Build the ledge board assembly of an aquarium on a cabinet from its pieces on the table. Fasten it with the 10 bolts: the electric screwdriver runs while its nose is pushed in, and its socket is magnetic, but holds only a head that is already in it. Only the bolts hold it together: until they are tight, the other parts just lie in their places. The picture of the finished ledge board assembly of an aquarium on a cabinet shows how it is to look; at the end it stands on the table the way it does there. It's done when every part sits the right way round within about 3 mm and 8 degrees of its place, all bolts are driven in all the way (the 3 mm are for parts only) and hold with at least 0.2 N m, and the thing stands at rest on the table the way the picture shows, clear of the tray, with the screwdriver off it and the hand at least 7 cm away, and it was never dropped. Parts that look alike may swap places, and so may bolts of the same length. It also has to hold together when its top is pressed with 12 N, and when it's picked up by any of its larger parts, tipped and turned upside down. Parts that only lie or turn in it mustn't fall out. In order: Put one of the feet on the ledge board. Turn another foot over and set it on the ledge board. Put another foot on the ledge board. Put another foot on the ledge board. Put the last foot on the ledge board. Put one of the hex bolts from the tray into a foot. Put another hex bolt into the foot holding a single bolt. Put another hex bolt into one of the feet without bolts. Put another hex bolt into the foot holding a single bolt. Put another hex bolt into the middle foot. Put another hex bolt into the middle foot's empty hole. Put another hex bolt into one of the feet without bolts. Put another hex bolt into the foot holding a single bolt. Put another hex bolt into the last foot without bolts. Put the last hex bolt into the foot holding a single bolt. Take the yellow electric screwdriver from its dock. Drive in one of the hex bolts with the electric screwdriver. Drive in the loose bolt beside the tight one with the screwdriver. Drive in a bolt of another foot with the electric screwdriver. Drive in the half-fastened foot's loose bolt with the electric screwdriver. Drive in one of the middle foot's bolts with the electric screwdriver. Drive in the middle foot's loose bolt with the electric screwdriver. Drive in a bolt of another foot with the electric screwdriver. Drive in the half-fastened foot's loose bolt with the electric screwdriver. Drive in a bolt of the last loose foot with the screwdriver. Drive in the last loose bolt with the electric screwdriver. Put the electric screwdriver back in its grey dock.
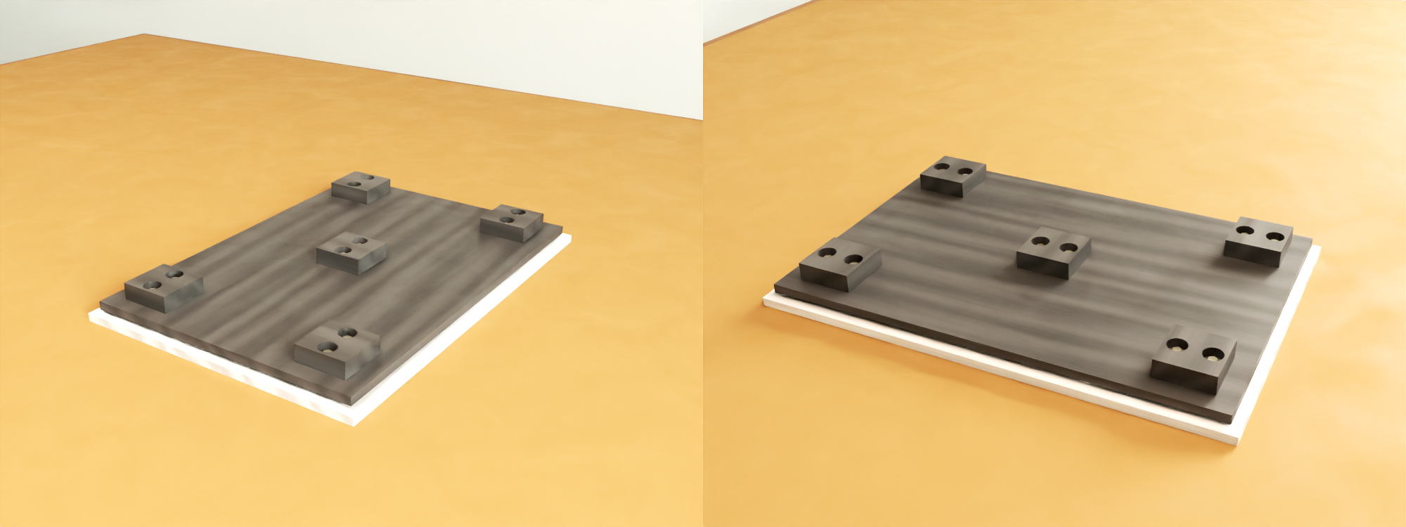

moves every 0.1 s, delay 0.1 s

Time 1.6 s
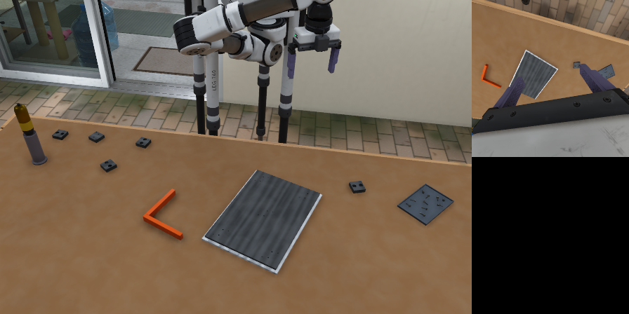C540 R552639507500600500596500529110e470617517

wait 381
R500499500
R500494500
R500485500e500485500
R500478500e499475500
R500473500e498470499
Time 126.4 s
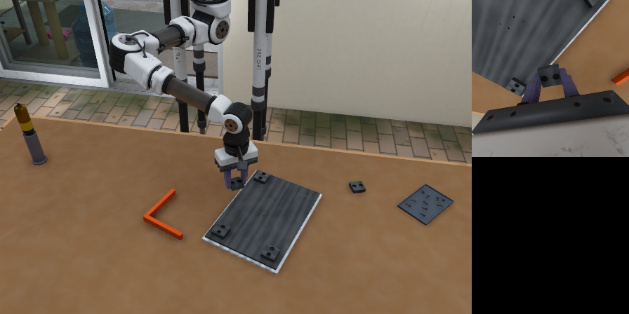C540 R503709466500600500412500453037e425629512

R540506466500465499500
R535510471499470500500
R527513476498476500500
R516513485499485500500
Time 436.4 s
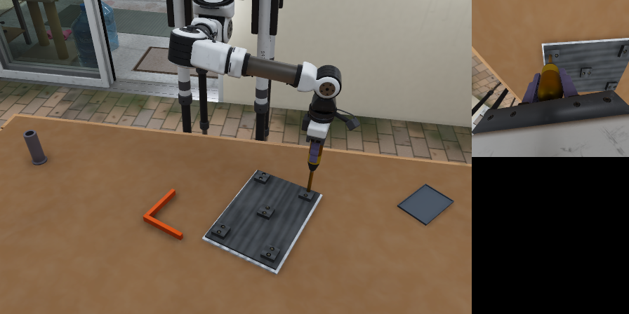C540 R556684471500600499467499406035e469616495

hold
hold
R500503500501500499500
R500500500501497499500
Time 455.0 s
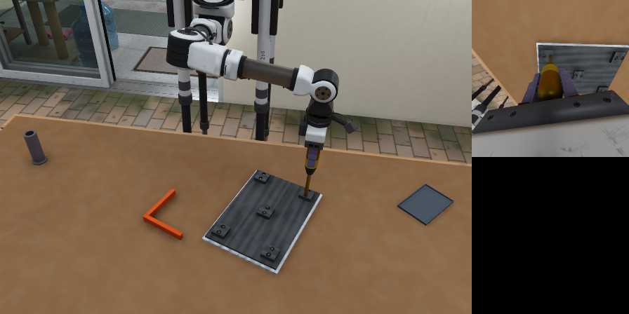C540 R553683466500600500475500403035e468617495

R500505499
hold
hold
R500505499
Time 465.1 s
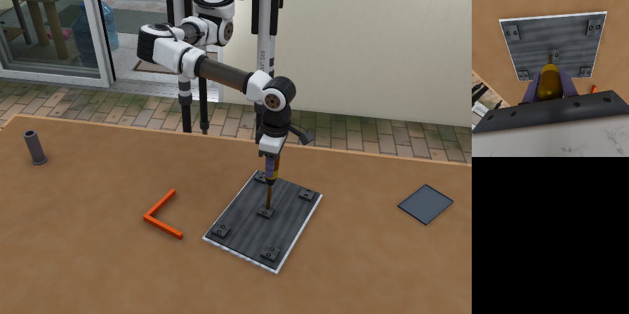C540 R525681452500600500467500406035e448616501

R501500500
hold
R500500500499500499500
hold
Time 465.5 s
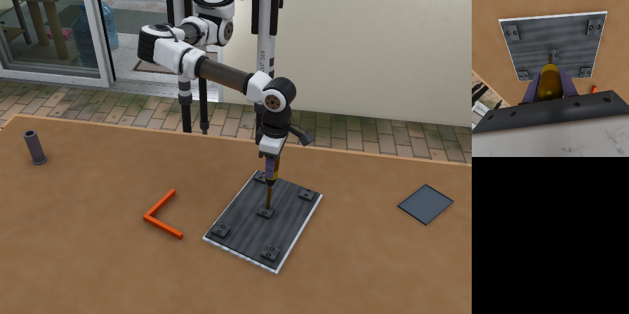C540 R525682452499600500467500406035e449616500

hold
hold
hold
hold
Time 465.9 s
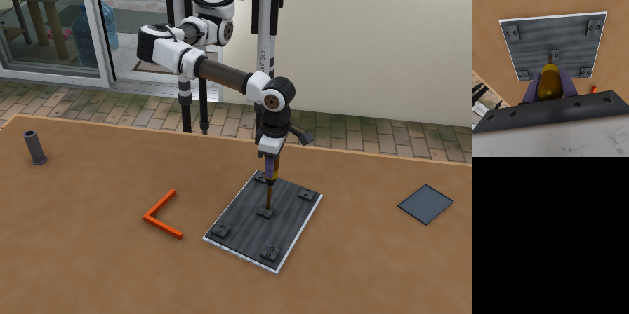C540 R525682452500600500467500406035e448617501

hold
hold
hold
hold
hold
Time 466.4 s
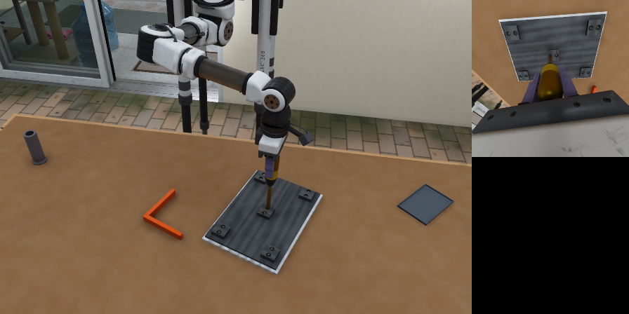C540 R525682452500600500467500406035e448617501

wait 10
R501501499
R501503499
R500505500
R500507500
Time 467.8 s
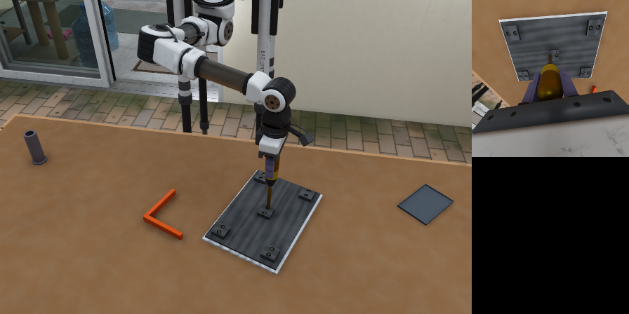C540 R525682452500600500467500406035e449617500

R500507500
hold
R501506500
hold
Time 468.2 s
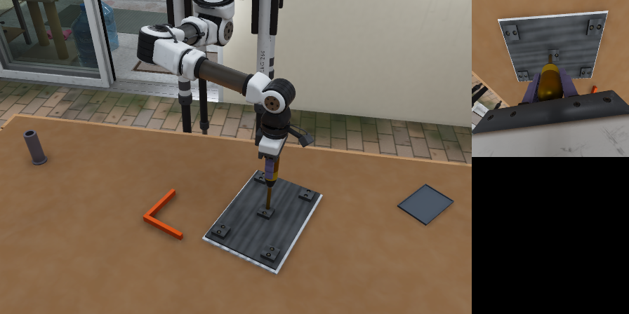C540 R525683452500600500467500406035e448617500

hold
hold
hold
hold
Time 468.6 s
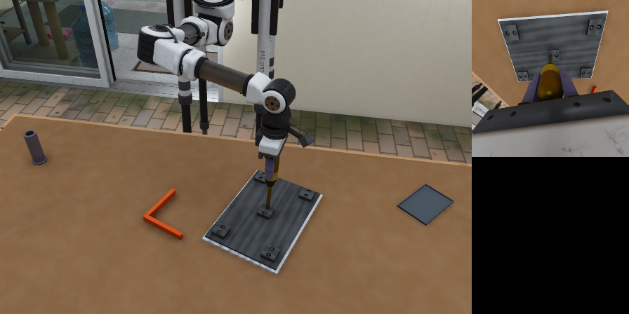C540 R525683452500600500467500406035e449617500

hold
hold
hold
hold
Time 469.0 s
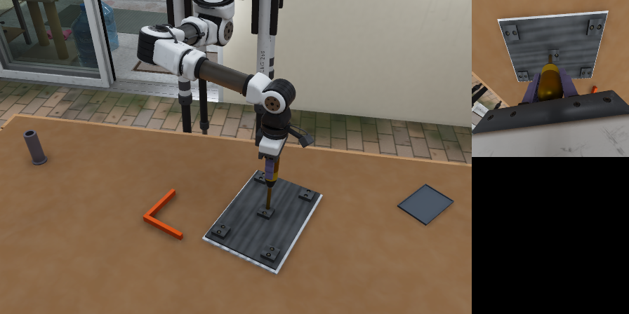C540 R525683452500600500467500406035e449617500

R500505500
hold
hold
hold
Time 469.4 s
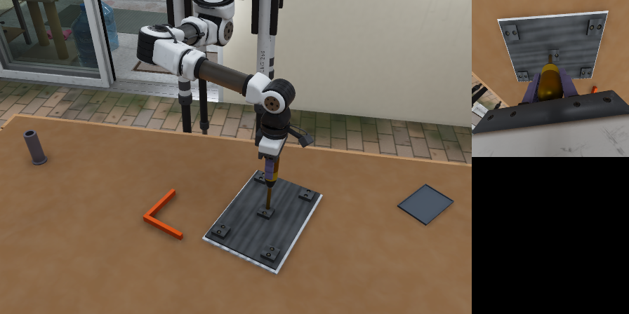C540 R525683453500600500467500406035e448617500

hold
R500505500
hold
hold
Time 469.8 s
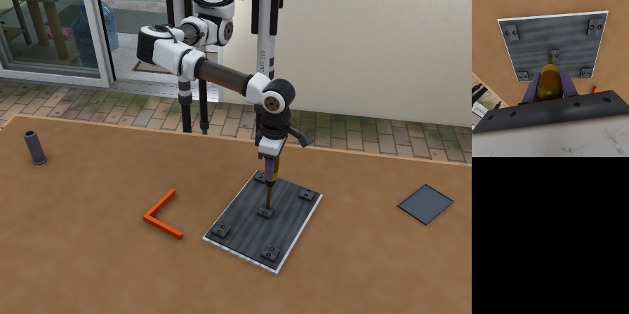C540 R525683453500600500467500406035e448617500

R500505499
hold
hold
R501506500
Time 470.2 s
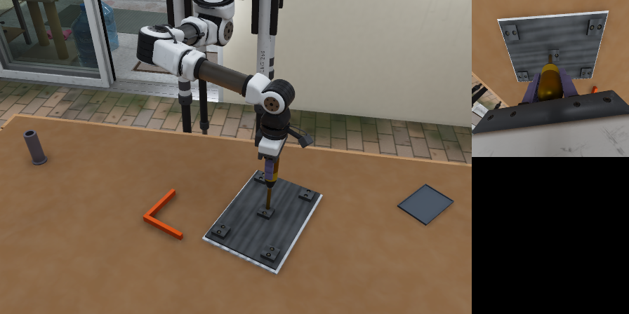C540 R525683452500600500467500406035e448617500

hold
hold
hold
hold
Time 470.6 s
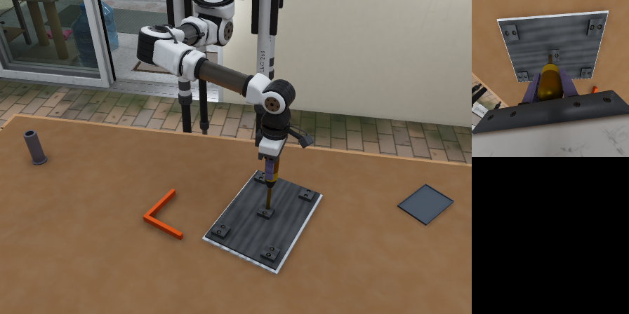C540 R525684453500600500467500406035e448617500

hold
hold
R500505499
hold
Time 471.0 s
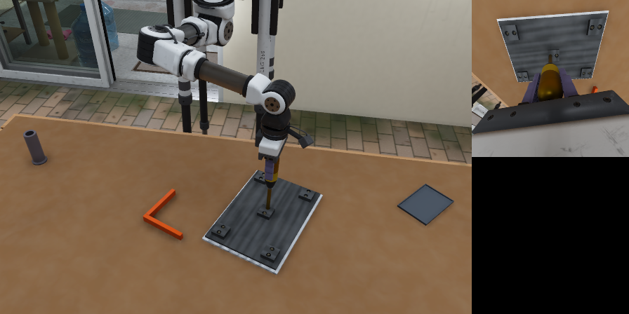C540 R525684453500600500467500406035e448617500

hold
R500505500
hold
R500504500500500500500
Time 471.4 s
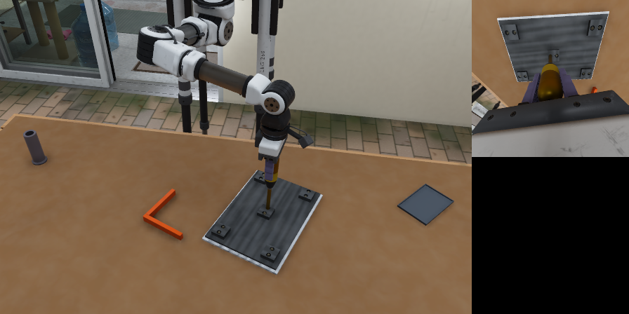C540 R525684453500600500467500406035e448618500

R501501499500497500500
R500498499500496500500
R500495500
R500495500
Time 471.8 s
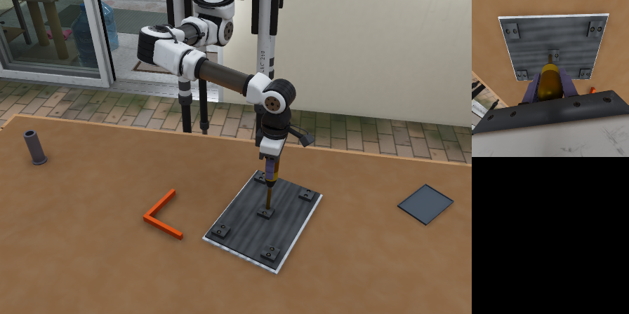C540 R525683452500600500471500404035e449617500

R500494500
R500495500
hold
hold
